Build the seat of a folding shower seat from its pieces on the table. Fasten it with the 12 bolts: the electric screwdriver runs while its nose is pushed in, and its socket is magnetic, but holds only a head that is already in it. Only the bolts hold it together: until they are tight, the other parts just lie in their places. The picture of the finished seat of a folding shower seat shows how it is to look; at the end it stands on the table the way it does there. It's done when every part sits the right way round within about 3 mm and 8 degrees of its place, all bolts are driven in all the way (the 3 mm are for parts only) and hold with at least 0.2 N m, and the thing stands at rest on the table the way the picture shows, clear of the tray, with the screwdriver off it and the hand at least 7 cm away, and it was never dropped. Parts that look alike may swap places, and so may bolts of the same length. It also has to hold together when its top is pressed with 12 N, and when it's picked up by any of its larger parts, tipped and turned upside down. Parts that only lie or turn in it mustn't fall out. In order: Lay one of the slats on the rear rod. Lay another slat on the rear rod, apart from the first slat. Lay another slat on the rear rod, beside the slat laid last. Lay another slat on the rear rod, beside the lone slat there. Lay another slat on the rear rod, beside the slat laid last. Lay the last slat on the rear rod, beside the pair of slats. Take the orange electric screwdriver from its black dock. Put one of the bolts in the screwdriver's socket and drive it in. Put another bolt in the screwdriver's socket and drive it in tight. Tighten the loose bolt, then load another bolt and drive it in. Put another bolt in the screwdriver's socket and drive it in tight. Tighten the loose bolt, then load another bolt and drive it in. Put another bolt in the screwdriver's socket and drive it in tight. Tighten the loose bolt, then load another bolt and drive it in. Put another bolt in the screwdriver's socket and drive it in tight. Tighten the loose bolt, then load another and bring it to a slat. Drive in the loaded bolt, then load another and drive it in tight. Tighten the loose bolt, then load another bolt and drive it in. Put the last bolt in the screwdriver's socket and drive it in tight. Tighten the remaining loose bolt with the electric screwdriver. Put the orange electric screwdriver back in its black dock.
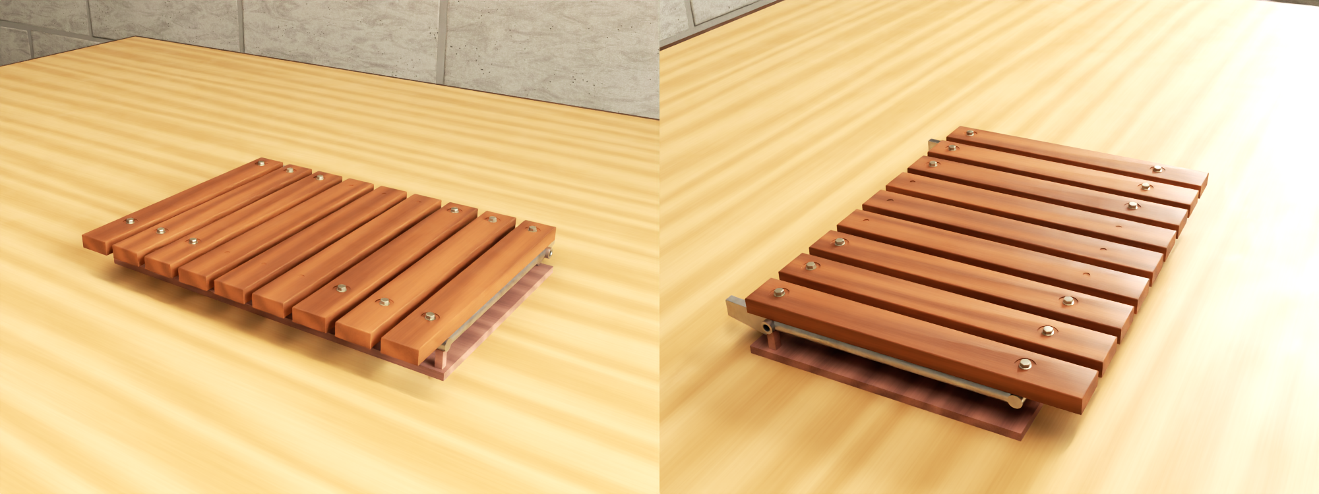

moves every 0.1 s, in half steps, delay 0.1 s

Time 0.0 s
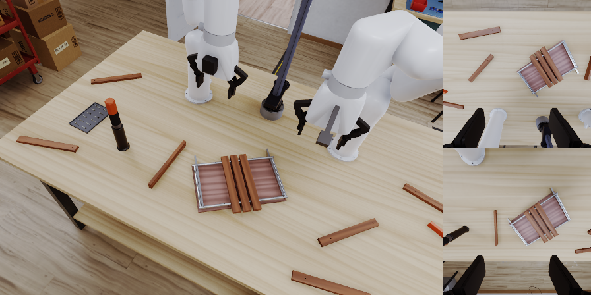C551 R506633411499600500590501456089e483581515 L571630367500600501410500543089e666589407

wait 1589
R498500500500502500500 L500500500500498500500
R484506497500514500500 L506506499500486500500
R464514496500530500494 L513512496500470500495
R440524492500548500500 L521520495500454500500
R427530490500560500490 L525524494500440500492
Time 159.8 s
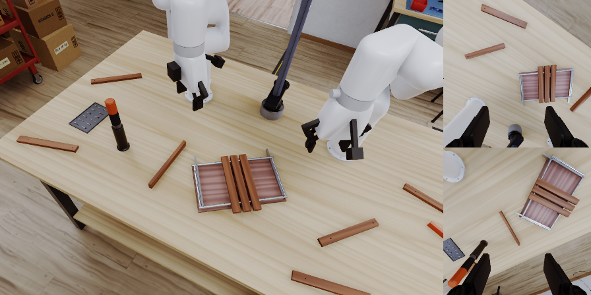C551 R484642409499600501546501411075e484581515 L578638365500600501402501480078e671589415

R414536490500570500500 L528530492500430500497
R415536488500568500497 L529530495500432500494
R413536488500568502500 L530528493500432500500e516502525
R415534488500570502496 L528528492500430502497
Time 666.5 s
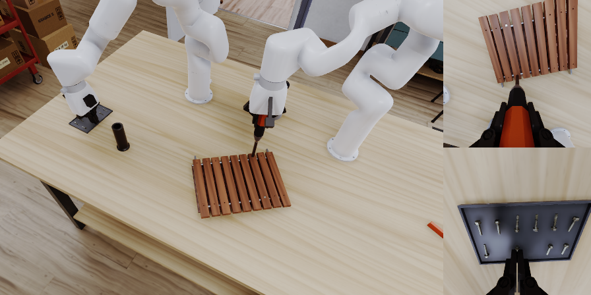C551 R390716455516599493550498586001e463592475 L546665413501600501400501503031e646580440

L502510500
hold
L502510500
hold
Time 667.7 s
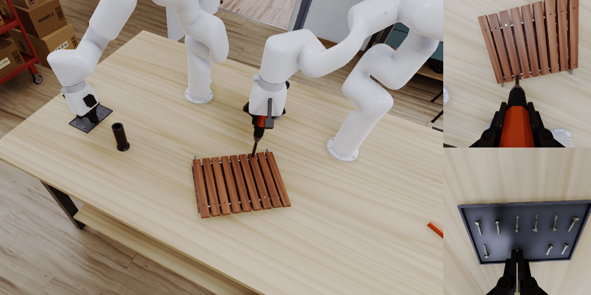C551 R390716455516599493550498586001e463592475 L546666413501600501400501503031e646580440

hold
hold
L502512500
hold
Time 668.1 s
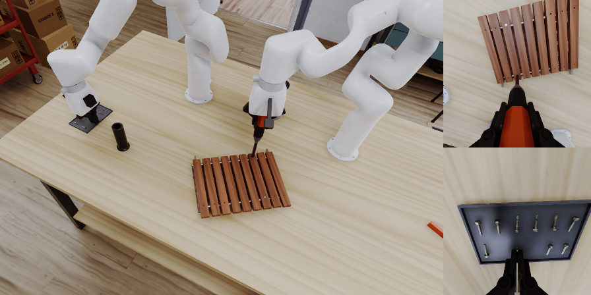C551 R390716455516599493550498586001e463592475 L546666413501600501400501503031e646580440

hold
hold
hold
hold
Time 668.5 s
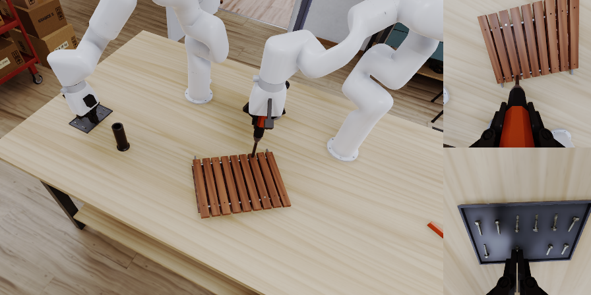C551 R390716455516599493550498586001e463592475 L546666413501600501400501503031e646580440

hold
hold
hold
hold
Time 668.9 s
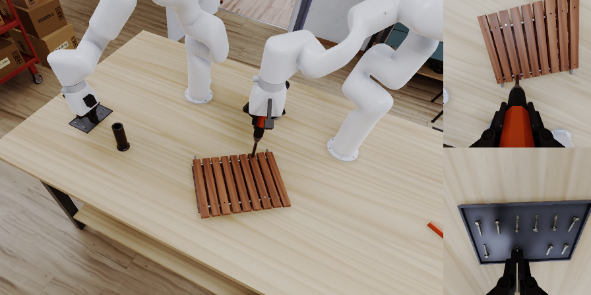C551 R390716455516599493550498586001e463592475 L546666413501600501400501503031e646580440

hold
hold
hold
hold
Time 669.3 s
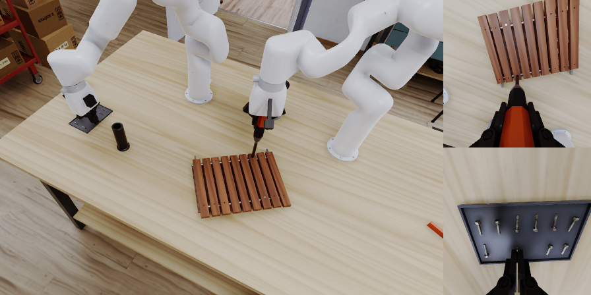C551 R390716455516599493550498586001e463592475 L546666413501600501400501503031e646580440

hold
hold
hold
hold
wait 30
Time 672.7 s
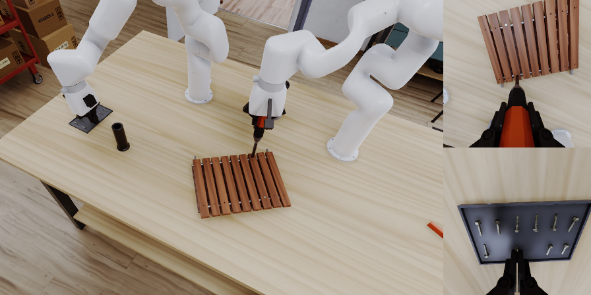C551 R390716455516599493550498586001e463592475 L546666413501600500400501503031e646580440

hold
hold
hold
hold
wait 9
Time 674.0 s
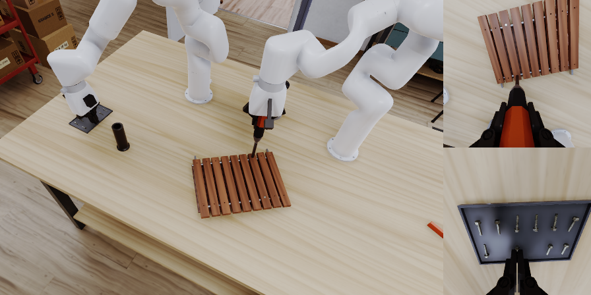C551 R390716455516599493550498586001e463592475 L546666413501600500400501503031e646580440

hold
R502500502 L502506500
R504480503 L502492500
R506462503500496498500 L498478502
R514454502492484499500 L483472507
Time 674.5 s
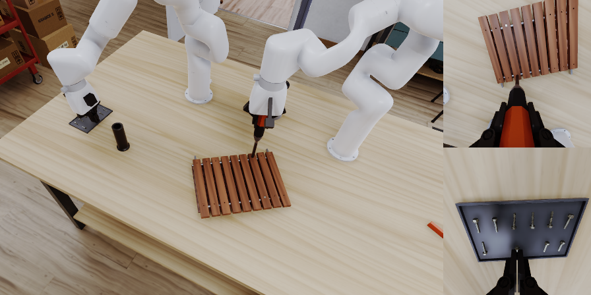C551 R391712456516598493550498587001e465591477 L546665413500600500400500503031e647580440

R536468504487470494500 L457464513
R557482509477450490500 L431470525
R576490506470432487500 L410470530
R587496510464426486500 L397464536
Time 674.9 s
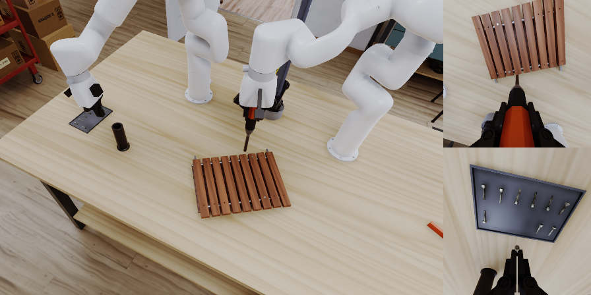C551 R402707457526596486517510598001e469586486 L532659418501600500400501503031e636580436

R590496509462426488500 L397464534
R591496513457426489500 L398466538
R587496512455428491500 L399466536
R589496513451428492500 L395466537
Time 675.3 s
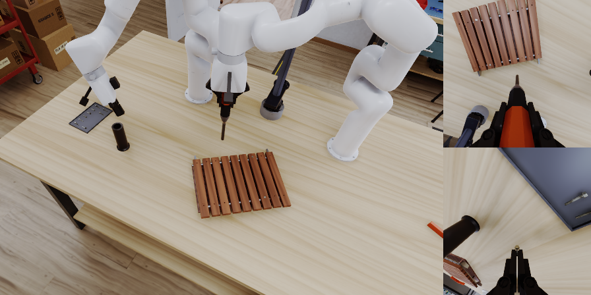C551 R419706459541588478473535590001e472584492 L514653424501600500400501503031e622582430

R588496508448430494500 L399466534
R585496502446434495500 L417472527
R580494493444438497500 L440484521
R582494483439438498500 L464504512
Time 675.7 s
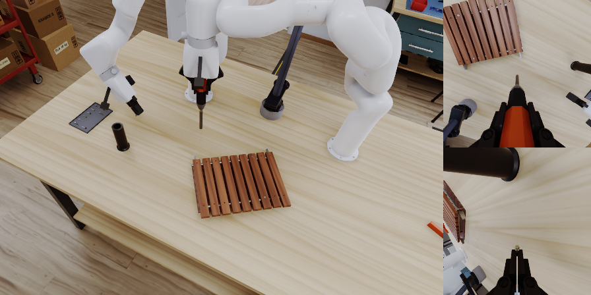C551 R439706461559575470437566541001e475582496 L494647430501600500400501503031e599593427

R578492472435442501500 L485516506
R579494460433444503500 L494512501
R575492453430448505500
R577494452428450504500
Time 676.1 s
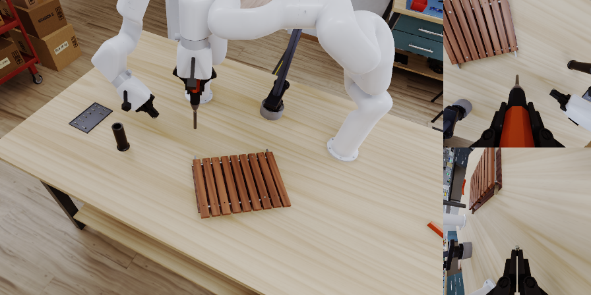C551 R455704453571560464431569479001e474583495 L491650431501600500400501503031e597595427

R575494453426456506500
R572494455424460508500
R573494453421462509500
R569494452424466508500
